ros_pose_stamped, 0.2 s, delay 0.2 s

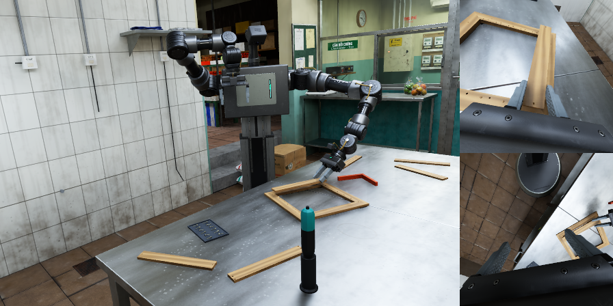R 368 -114 412, 0 0 -100, 0 100 0, 110. L 520 247 53, 29 -71 -64, -93 -37 0, 38. Base. Camera 2019 -92 588, -97 -4 -25, -2 100 -7
right_pose: {position: {x: 0.3683, y: -0.1143, z: 0.4116}, orientation: {x: 0.001, y: -1.000, z: -0.002, w: 0.001}}
right_gripper: {position: 0.1100}
left_pose: {position: {x: 0.5200, y: 0.2471, z: 0.0528}, orientation: {x: 0.750, y: -0.508, z: 0.351, w: 0.238}}
left_gripper: {position: 0.0380}
base: {forward: 0.0000, left: 0.0000, turn_left: 0.000}

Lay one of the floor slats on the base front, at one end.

right_pose: {position: {x: 0.3684, y: -0.1141, z: 0.4116}, orientation: {x: 0.001, y: -1.000, z: -0.002, w: 0.001}}
left_pose: {position: {x: 0.5191, y: 0.2480, z: 0.0376}, orientation: {x: 0.746, y: -0.511, z: 0.353, w: 0.238}}
left_gripper: {position: 0.0281}
